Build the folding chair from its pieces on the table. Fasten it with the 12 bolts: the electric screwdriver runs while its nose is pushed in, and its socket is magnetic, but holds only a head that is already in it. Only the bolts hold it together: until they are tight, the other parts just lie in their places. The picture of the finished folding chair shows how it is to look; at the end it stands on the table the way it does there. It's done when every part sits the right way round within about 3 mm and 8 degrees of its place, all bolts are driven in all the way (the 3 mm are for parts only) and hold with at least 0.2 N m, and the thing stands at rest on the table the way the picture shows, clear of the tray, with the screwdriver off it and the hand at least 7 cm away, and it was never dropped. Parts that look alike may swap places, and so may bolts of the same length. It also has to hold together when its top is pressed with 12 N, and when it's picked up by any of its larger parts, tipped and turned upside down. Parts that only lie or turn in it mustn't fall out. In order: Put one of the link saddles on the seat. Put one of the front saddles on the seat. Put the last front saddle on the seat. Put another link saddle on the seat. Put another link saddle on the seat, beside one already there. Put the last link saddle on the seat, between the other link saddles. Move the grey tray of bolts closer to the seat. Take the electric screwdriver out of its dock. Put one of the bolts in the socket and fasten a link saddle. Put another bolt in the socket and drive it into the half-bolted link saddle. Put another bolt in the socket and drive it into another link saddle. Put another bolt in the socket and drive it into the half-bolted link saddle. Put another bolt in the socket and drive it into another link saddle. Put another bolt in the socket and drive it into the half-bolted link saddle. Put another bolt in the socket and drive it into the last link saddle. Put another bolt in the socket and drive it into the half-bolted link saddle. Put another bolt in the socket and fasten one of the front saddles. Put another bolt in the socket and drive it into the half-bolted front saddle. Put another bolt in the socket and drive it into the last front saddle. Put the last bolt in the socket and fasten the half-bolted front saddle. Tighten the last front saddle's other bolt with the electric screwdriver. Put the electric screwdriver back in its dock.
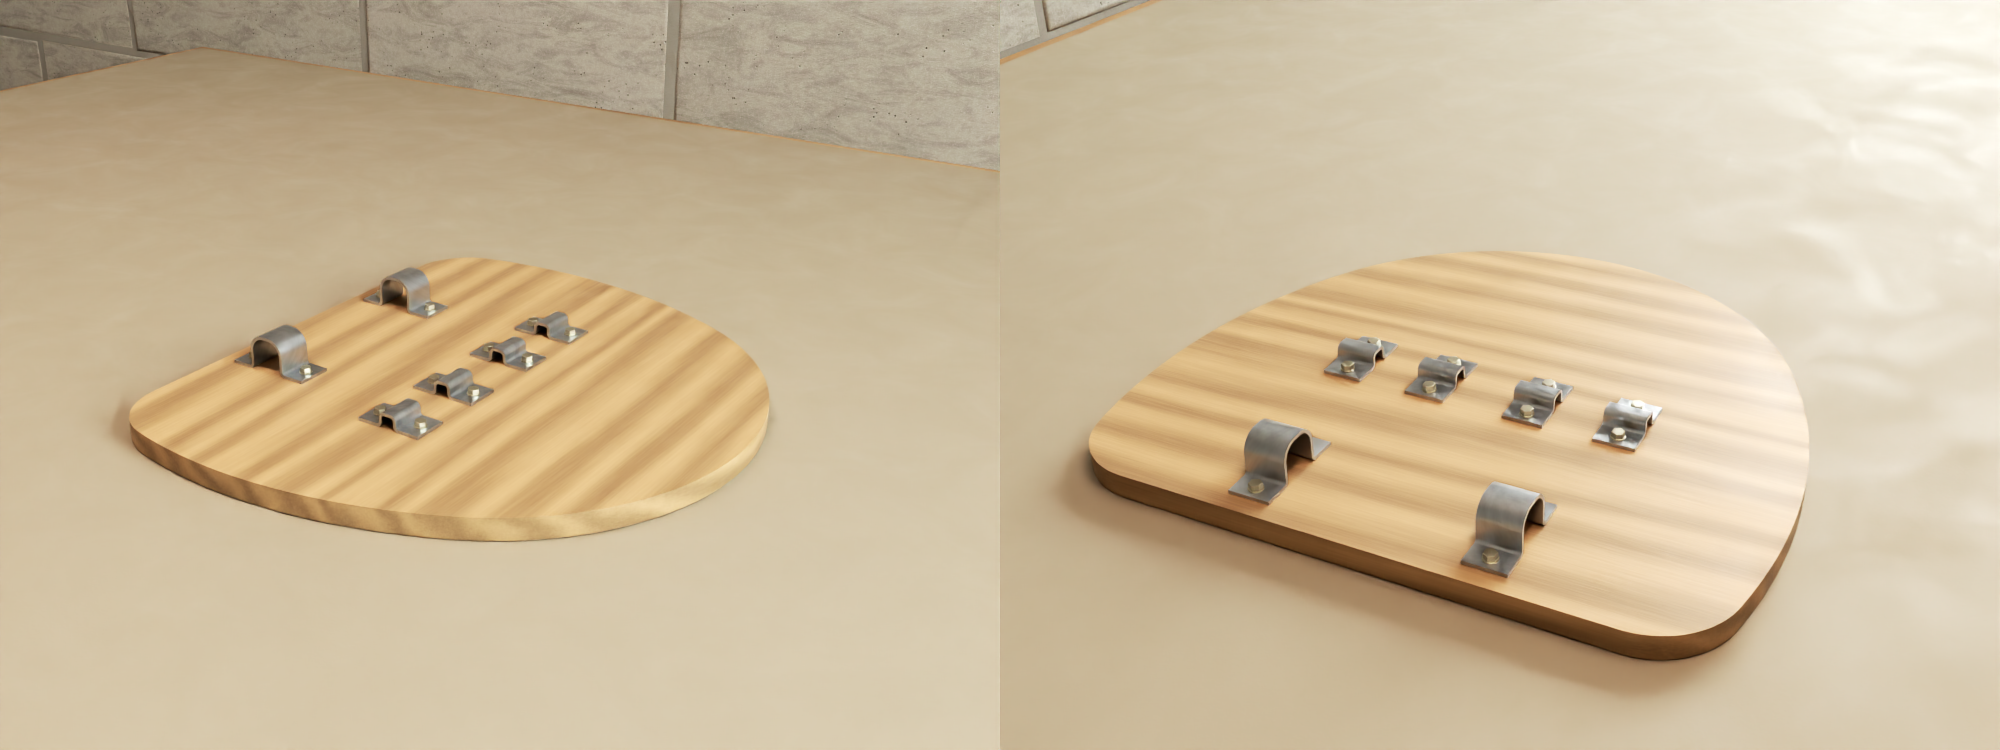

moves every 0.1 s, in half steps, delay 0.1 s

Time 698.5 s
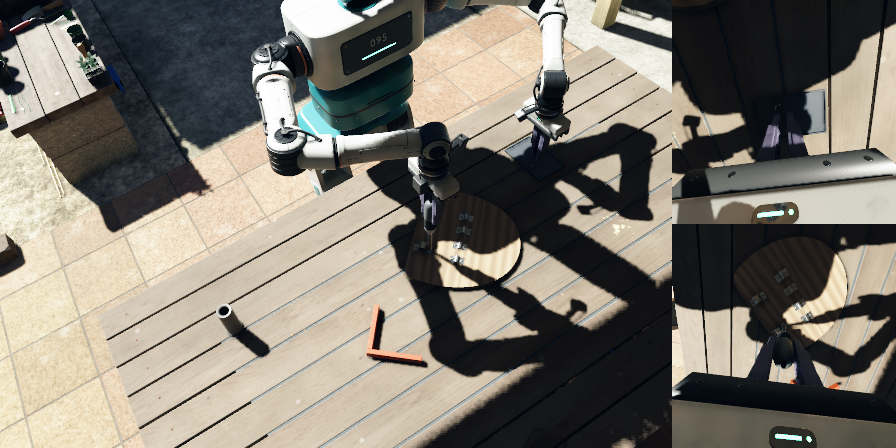C555 R528781447500600501550501414031e453710445 L611815518503600502449500586011e617733590

hold
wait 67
L502500498500514500500
L503500493500536498505
L502500489500558498500
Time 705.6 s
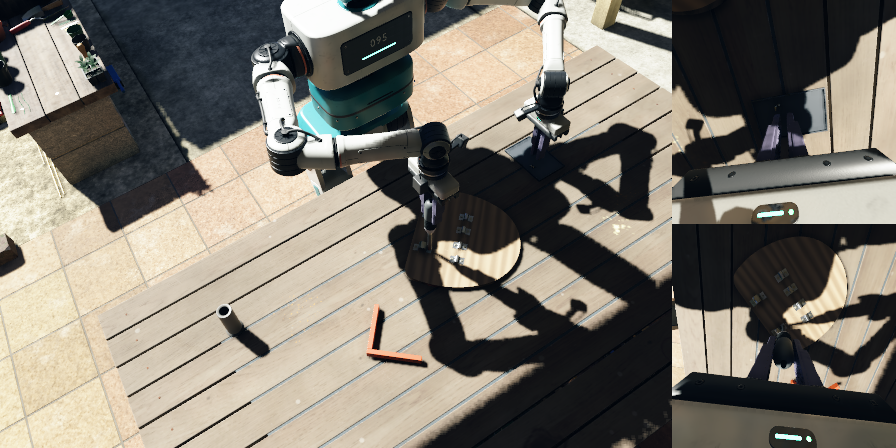C555 R528781447500600501550501414031e453710445 L611815518503600502456500590011e617733590

L500500486500576498503
L500502486500588498500
L500504486500592498500e503492491
L500502486500592498500
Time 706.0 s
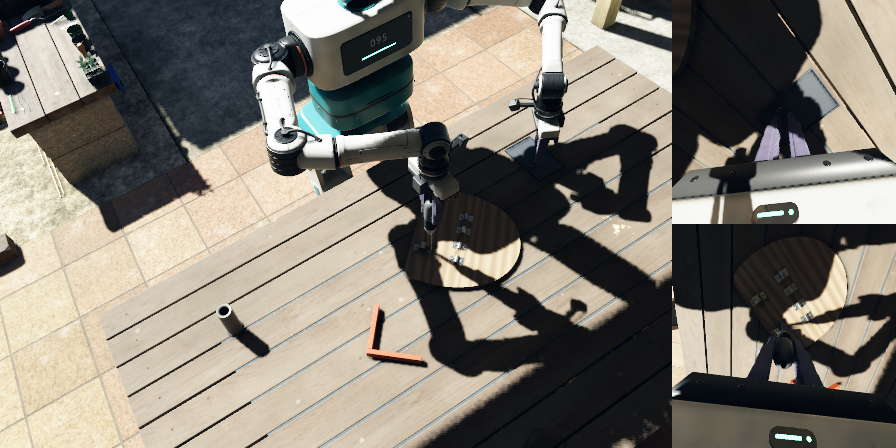C555 R528781447500600501550501414031e453710445 L611815515505600499513501599014e618733589

L499500484500592498500
L498500486500586498500
L498500486500576498500
L498504490500558498505
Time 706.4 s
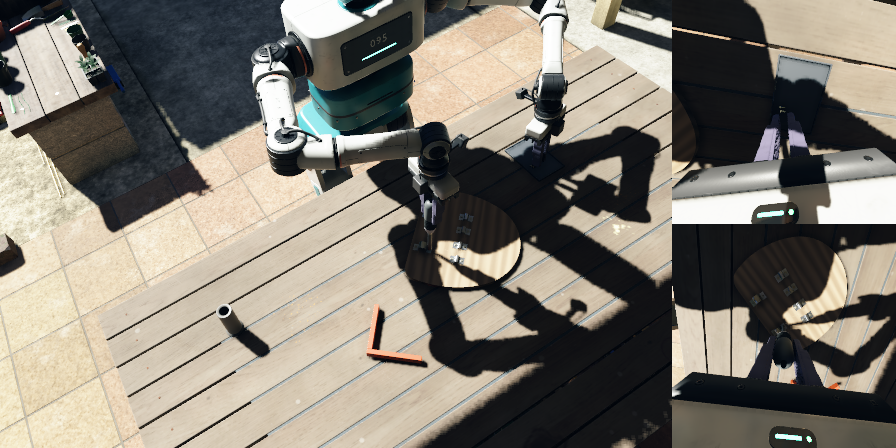C555 R528781447500600501550501414031e453710445 L611815511504600495571500570014e618732588

L499510494500536500500
L500516498500518500500
L500518500
L500514500500500500505
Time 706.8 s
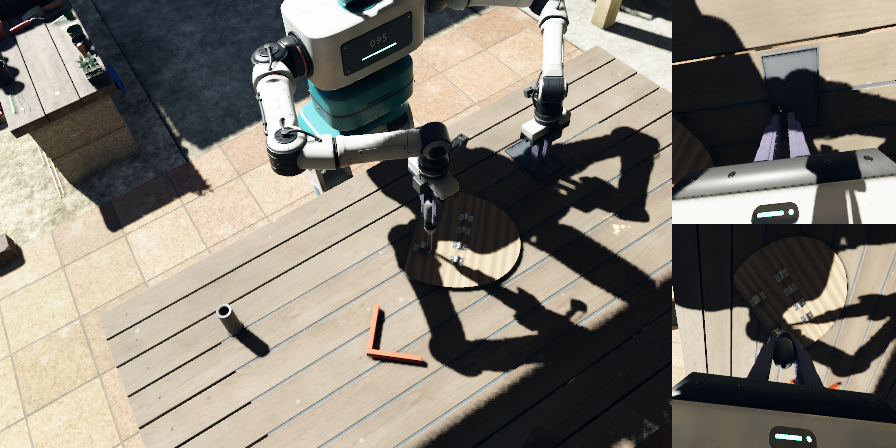C555 R528781447500600501550501414031e453710445 L611818510504600494586500551019e618733587

L500506500500500500497
hold
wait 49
L500502500
L498504500
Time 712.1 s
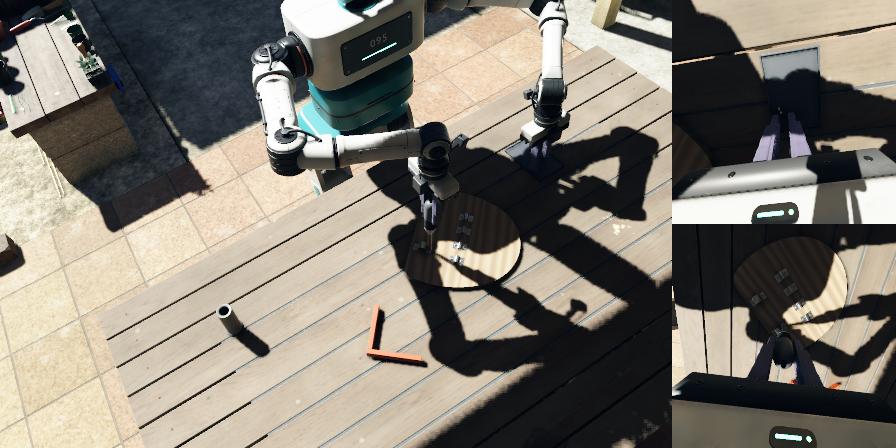C555 R528781447500600501550501414031e453710445 L611819510504600494586500551016e618733587

L498506500
L500508500
L502508500
L500508500
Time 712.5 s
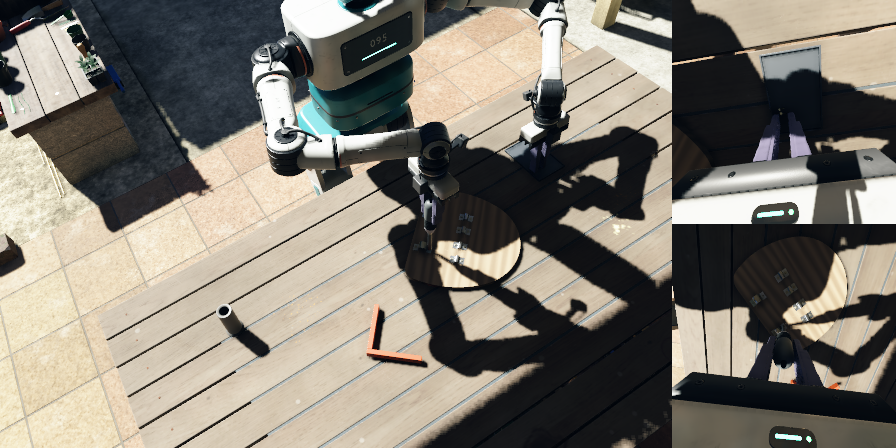C555 R528781447500600501550501414031e453710445 L611820510504600494586500551016e618734586

L500506500
L500506500
L500504502
L500504502
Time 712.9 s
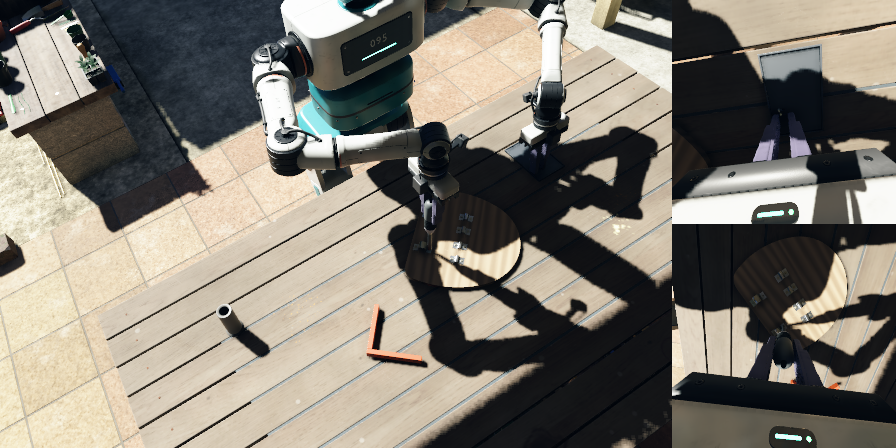C555 R528781447500600501550501414031e453710445 L611822510504600494586500551016e618734586

L500504500
hold
hold
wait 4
L500504500498500500497
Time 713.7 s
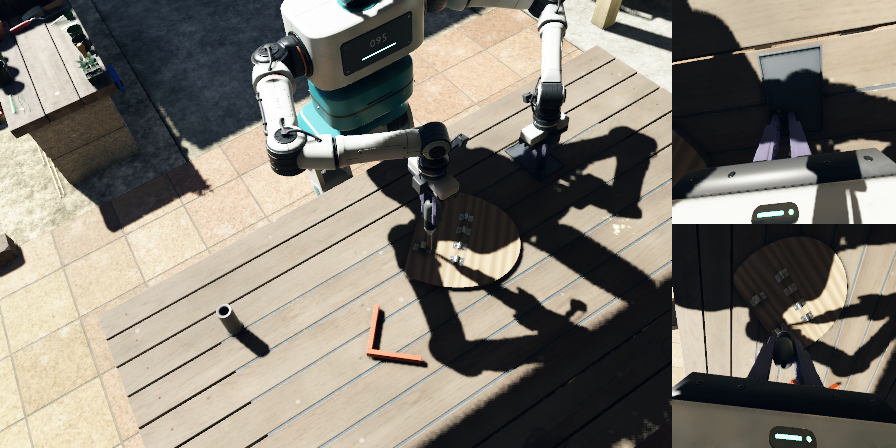C555 R528781447500600501550501414031e453710445 L611822511504600494586500551016e618734586

hold
L500504500500500500500
L500504500
hold
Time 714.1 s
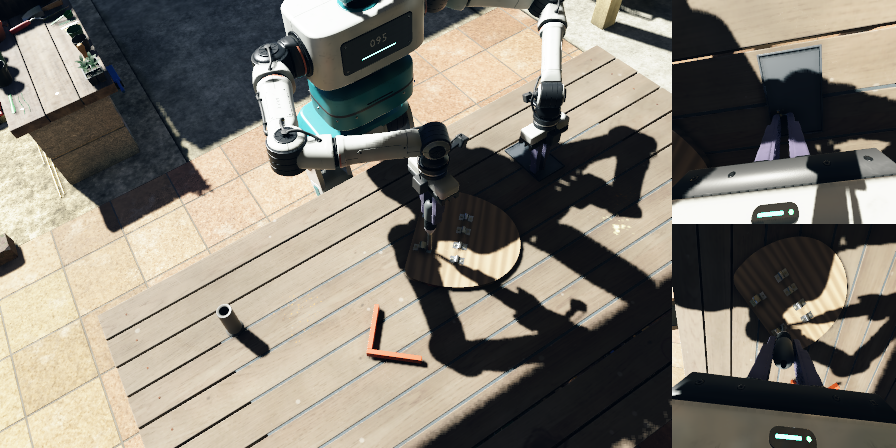C555 R528781447500600501550501414031e453710445 L611822511504600494586500551013e618734587

L498504500500500500497
hold
hold
L500504500500500500496
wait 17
L504500499
L518488499
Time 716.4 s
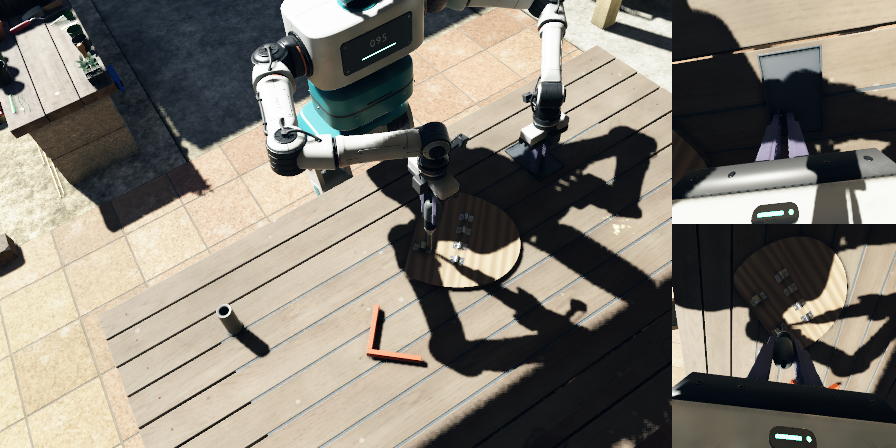C555 R528781447500600501550501414031e453710445 L611822511504600494586500551012e618734586

L530482499
L535492500
L529506501
L514512500
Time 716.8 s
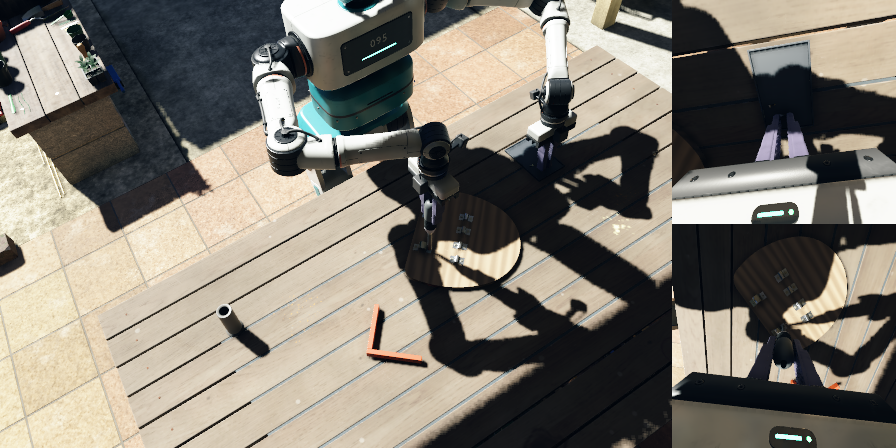C555 R528781447500600501550501414031e453710445 L616820510504600494586500551012e618733587

L502512500
L500508500
L500502500500500500514
hold
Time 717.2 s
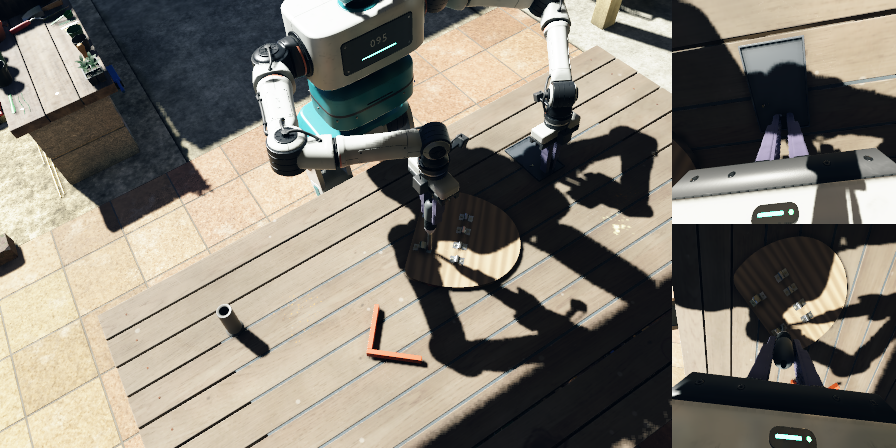C555 R528781447500600501550501414031e453710445 L618822510504600494586500551012e618734587

L500500500500500500506
hold
hold
hold
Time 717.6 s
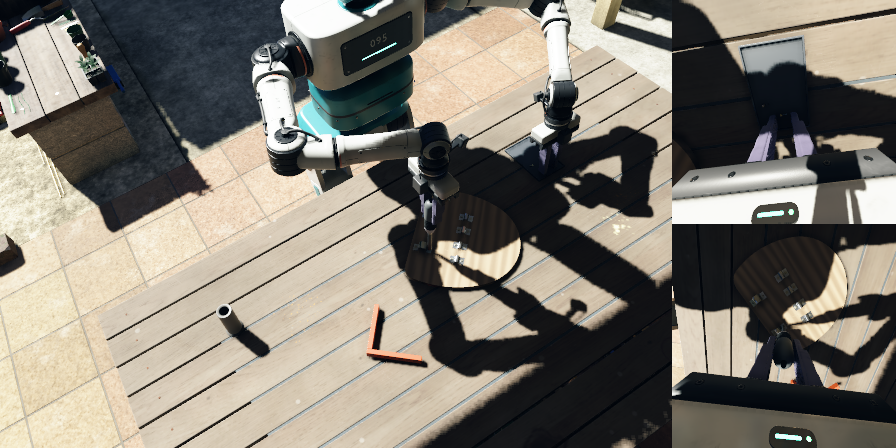C555 R528781447500600501550501414031e453710445 L618822510504600494586500551023e618734587

hold
hold
L500496500
L500486500
L500476500
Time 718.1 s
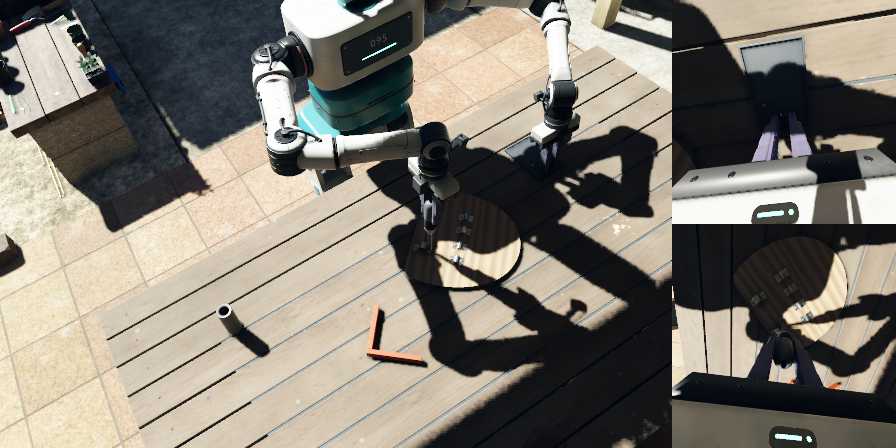C555 R528781447500600501550501414031e453710445 L618821511504600494586500551018e618734587

L500474500
L500480500
hold
hold
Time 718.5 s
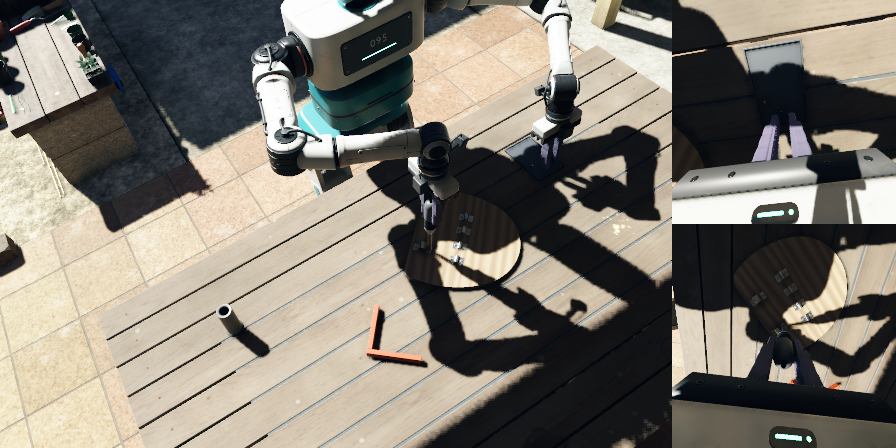C555 R528781447500600501550501414031e453710445 L618817511504600494586500551018e618732588

hold
hold
hold
hold
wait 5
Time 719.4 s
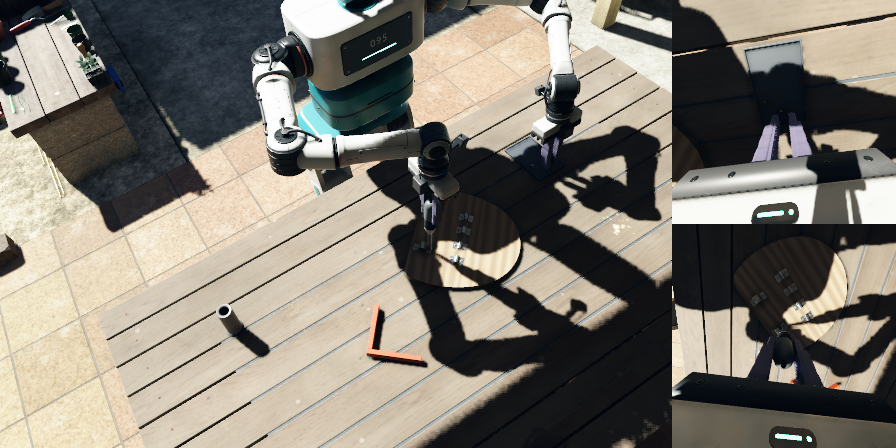C555 R528781447500600501550501414031e453710445 L618817511504600494586500551018e618732588

hold
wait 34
L498500500500492500500
L494500501500472502500
L490498504500448502503
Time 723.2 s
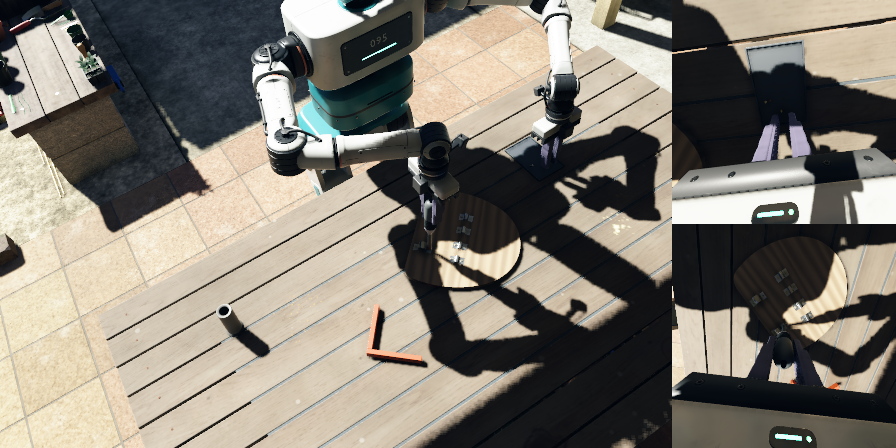C555 R528781447500600501550501414031e453710445 L618817511504600494583500555018e618732588

L487498508500426502500
L486500513502412502495
L486500513502406502500e499500496
L486500511500404502493
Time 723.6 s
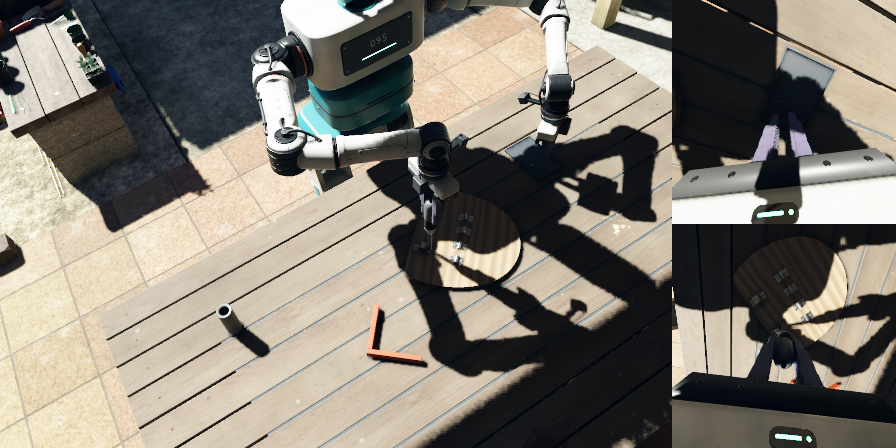C555 R528781447500600501550501414031e453710445 L615816513505600498540500592021e618733588

L486498511500404502500
L486500513500404502489
L486500511498408502500
L490500510498420502500
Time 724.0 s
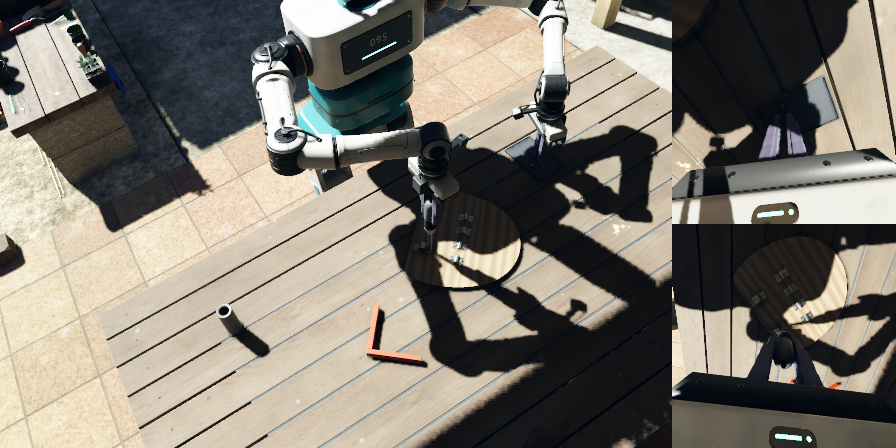C555 R528781447500600501550501414031e453710445 L612816515504600501469500595009e617734587

L493500507500440500500
L495500505500460500500
L496500503500482500500
hold
